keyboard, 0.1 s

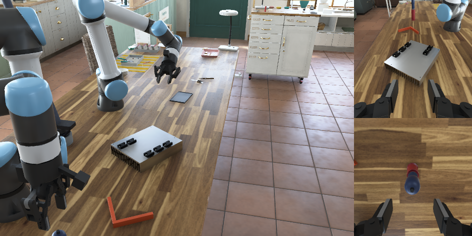R -273 504 535, -1 100 -2, -23 -2 -97, 60. L -62 548 1479, -19 44 -88, -98 1 22, 44. Camera 781, 0 46 89, 100 0 0

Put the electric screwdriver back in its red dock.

-
